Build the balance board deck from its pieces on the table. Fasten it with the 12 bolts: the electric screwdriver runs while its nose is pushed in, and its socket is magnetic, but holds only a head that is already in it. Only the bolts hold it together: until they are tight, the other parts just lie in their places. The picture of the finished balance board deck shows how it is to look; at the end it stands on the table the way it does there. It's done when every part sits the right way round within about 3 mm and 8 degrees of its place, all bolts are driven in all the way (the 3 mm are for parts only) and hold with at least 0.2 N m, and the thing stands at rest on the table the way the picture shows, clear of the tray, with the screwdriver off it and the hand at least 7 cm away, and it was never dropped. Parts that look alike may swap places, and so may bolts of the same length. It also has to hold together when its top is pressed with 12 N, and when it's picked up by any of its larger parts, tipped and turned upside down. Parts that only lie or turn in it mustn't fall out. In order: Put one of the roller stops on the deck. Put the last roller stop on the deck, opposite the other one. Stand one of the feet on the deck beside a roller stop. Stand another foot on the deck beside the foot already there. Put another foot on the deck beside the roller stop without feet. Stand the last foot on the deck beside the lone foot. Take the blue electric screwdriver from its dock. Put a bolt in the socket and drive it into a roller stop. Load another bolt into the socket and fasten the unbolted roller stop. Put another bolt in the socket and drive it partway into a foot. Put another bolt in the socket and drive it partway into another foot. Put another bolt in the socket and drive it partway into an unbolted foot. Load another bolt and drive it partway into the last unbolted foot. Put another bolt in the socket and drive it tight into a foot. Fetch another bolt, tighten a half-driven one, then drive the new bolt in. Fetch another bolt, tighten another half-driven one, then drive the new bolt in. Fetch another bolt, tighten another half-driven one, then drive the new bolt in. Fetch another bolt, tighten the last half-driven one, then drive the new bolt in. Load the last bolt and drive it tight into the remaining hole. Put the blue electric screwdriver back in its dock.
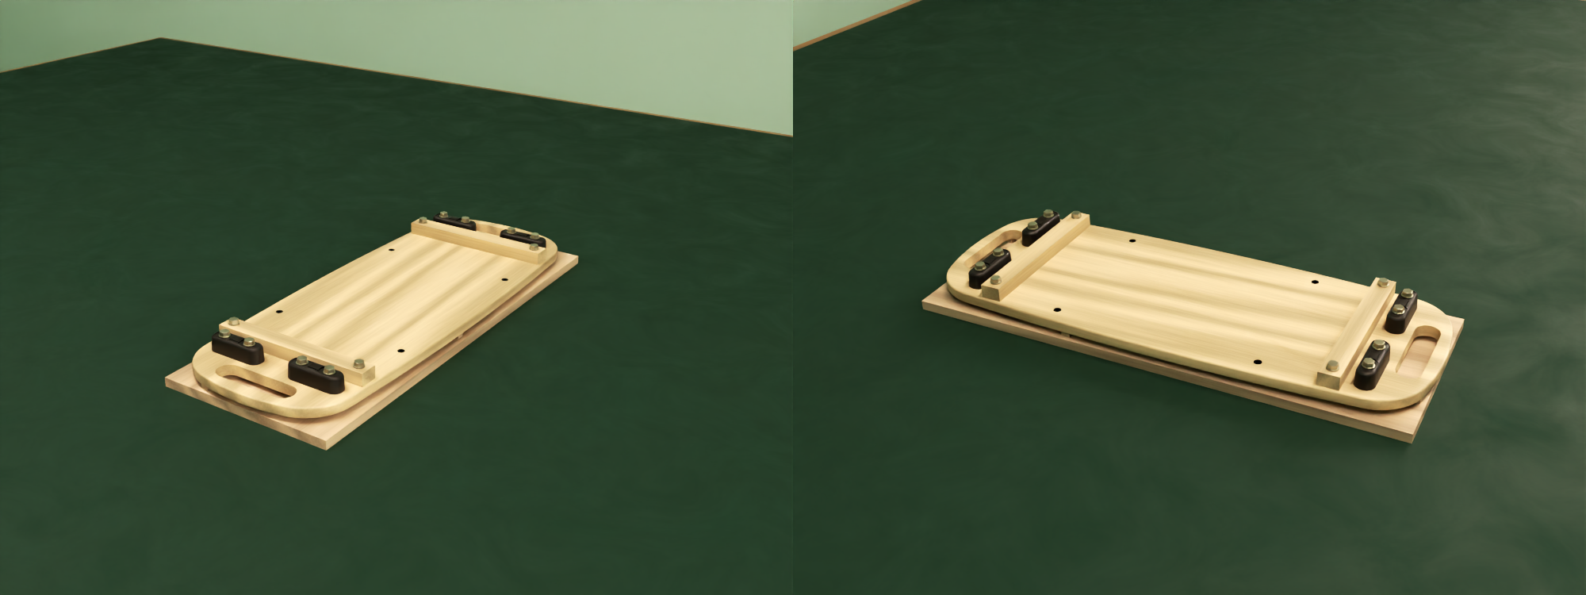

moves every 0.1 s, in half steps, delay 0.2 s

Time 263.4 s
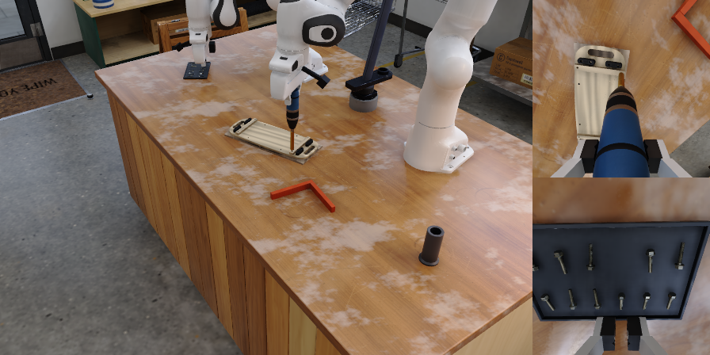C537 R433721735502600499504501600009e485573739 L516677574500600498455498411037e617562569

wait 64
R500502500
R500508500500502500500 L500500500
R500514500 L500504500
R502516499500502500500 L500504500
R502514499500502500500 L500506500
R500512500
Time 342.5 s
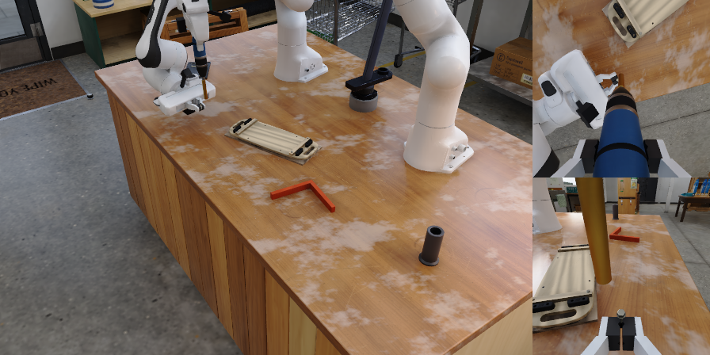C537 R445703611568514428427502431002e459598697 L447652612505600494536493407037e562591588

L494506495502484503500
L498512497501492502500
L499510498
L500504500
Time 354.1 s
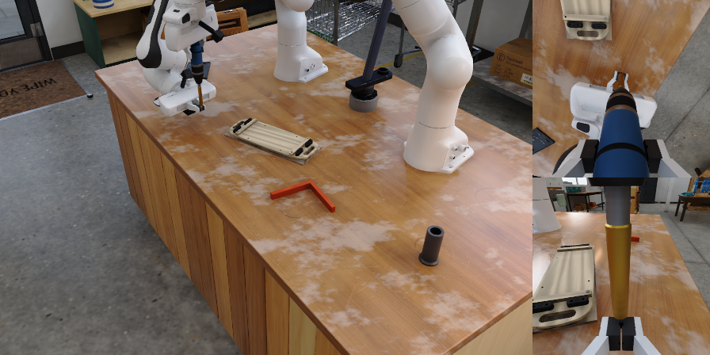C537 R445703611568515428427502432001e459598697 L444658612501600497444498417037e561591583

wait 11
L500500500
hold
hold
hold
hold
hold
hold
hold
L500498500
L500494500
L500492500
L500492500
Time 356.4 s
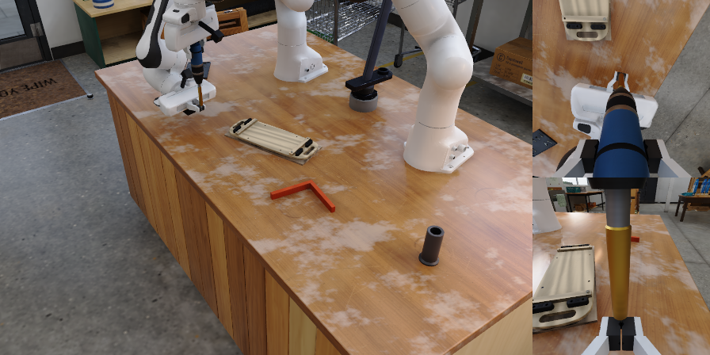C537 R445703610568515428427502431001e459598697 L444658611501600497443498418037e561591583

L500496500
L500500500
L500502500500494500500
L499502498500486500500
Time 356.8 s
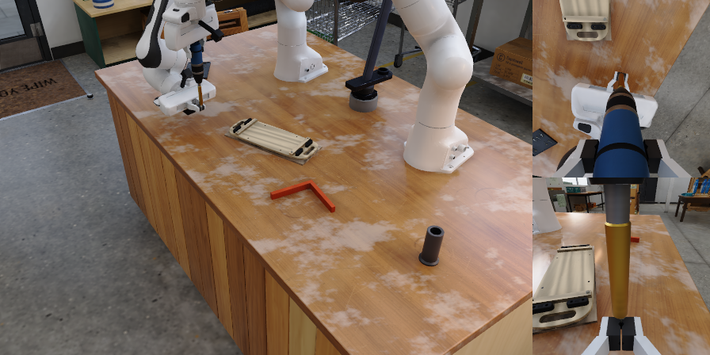C537 R445703610568514428427502431001e459598697 L445658611501600497443498418037e561591583

L499500498500466500500
L500500500500448500500
L501498502498438501500
L501498502500436500500e504500517
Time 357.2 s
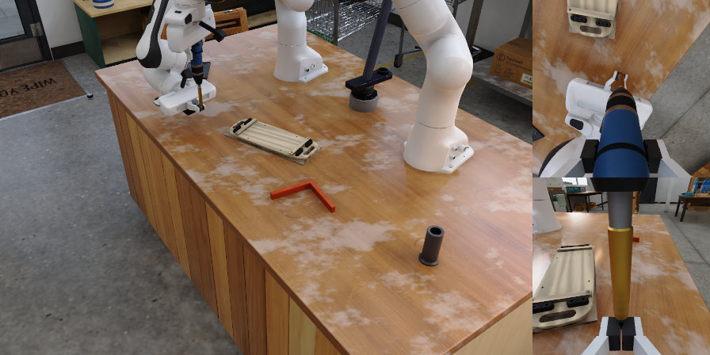C537 R445703611568515428427502431001e459598697 L444658611501600498460498408037e561591583

L499496498500436500500
L498496501500434500500
L500496500500434500500
L500498500500436500500
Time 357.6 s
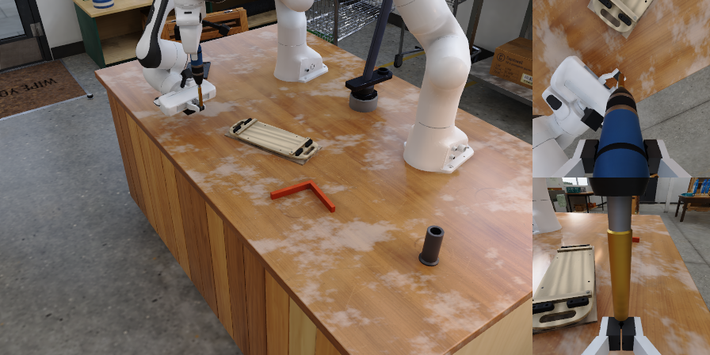C537 R445703610568514428427502431001e459598697 L445658611502600498508497400037e561590586

L500496500500448500500
L498496501500464500500
L500496500500482500500
hold
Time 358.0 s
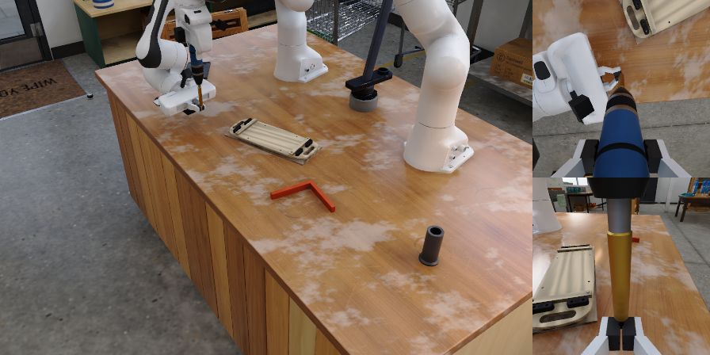C537 R445703611568514428427502431002e459598697 L445658611502600498550497413037e562591587

L500496500
L500496500500500500500
hold
hold
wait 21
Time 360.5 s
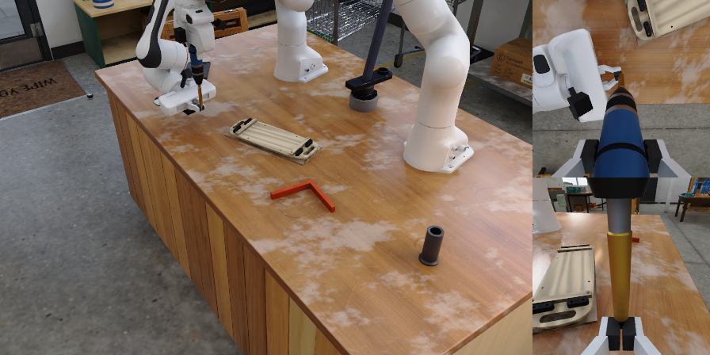C537 R445703611568514428427502431002e459598697 L445659611502600498554497416037e562591587

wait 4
R500502500500500500515
R500502500500500500512
hold
hold
hold
L500500500500498500500
hold
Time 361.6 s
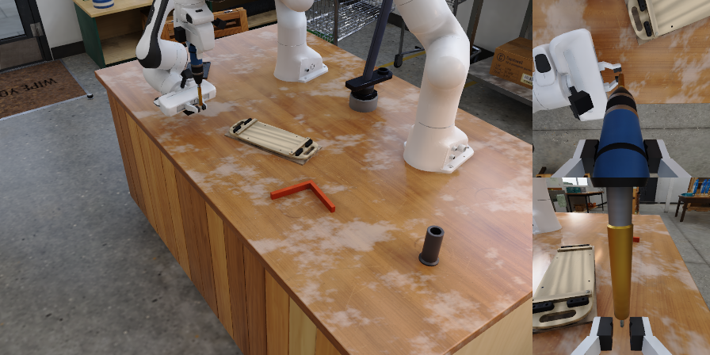C537 R445703611568514428427502431014e459599697 L445658611502600498554498416037e562590587

hold
R496500505 L500496500
R491500511 L500490500
R483500522501498502496 L505484497500504500500
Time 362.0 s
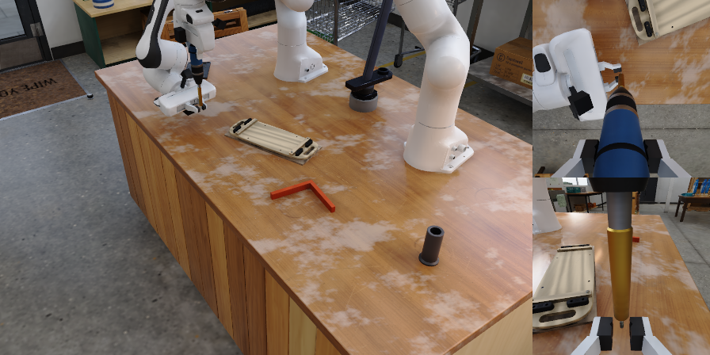C537 R445703611568514428427502431014e459599697 L445658611502600498555498416037e562591588

R481502538505496504500 L512480489500510500500
R480506558510492510500 L524484475500518500500
R483510576514486517506 L537488459500530500500
R486508588521480522500 L551494444500542500500
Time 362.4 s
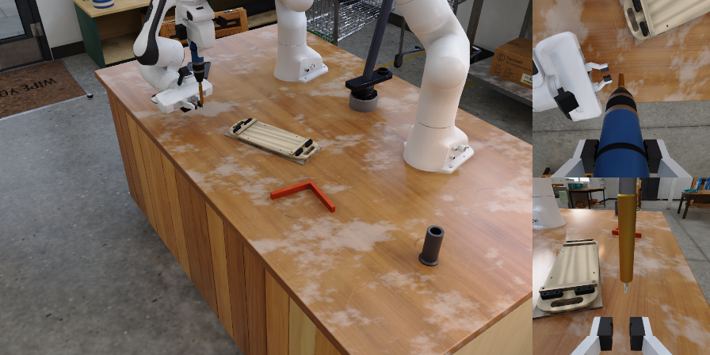C537 R441704617569518430428502430009e459598699 L446656609502600498550498414037e563589587

R490508600524476527500 L564502435500548500500
R494506605525474531500 L575510430500552500500
R493510608524474534500 L582512432500552497500
R492510609524474534500 L585512437500548497500
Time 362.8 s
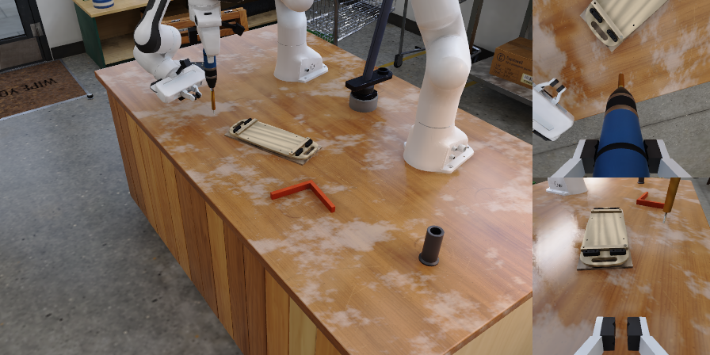C537 R438706637573540444439501421010e463591702 L458656597501600498519498402037e573579581

R489512609523472535500 L589514439499542498500
R488512607521472537500 L593512444499536498500
R489512609519474538500 L595510454499532498500
R490512610518474539500 L597510463500528500500
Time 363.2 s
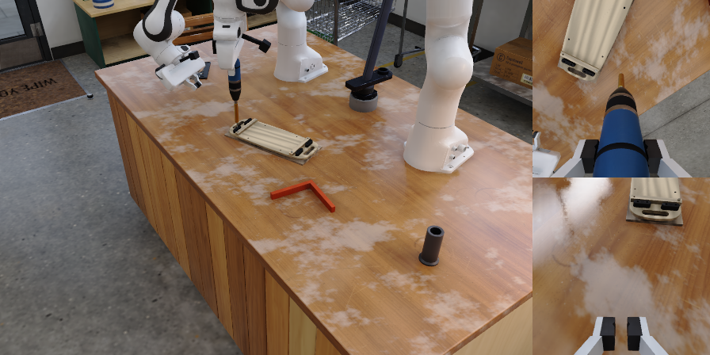C537 R436708660568565466455501411010e471583704 L477659584501600498484498401037e588569575

R491512612515472541500 L600512471500524500500
R491512612513472540500 L600514475500520497500
R488510611512474541500 L600514478499516496500
R489508609510474542500 L592514481499512498500
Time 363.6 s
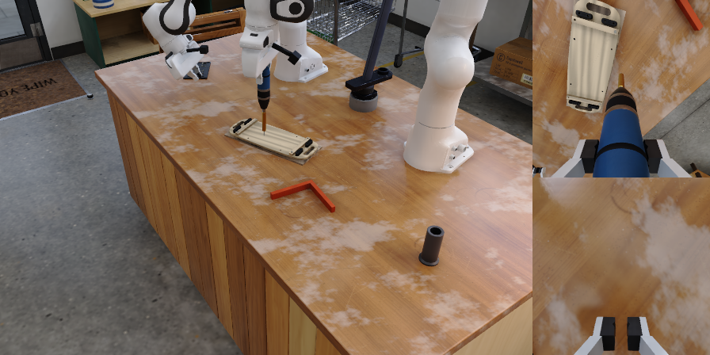C537 R434711684551585485472500404010e480575708 L498662577500600498463498407037e606564571

R489508609508474543500 L581516487499508498500
R490510607506476543500 L563520492500504497500
R490512603505476541500 L541524495500504497500
R490514593504478537500 L522524497
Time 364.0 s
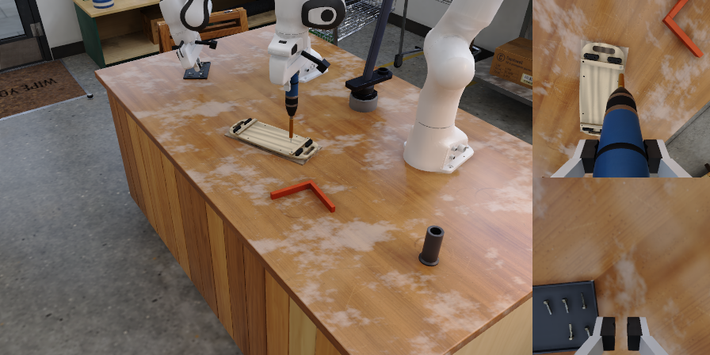C537 R432713707525597498490500400010e488570714 L517666573501600497456498410037e623562569

R494522575501482529500 L509520499
R497528554501488522500 L501514502
R498530531500494514500 L498508501
R498526514
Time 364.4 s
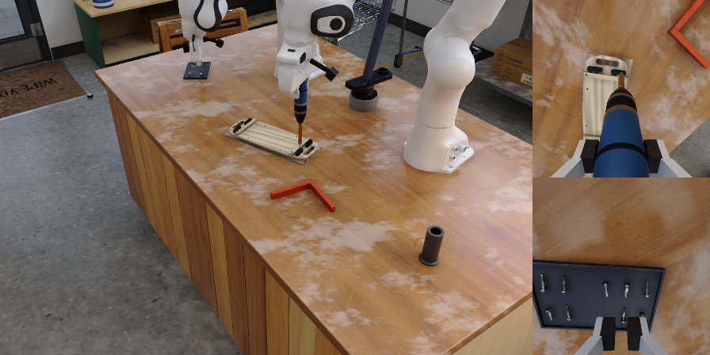C537 R430716725502600500505500400010e488570719 L522672573502600498454499411037e626562569

R498520504
R500512500
hold
R500500500
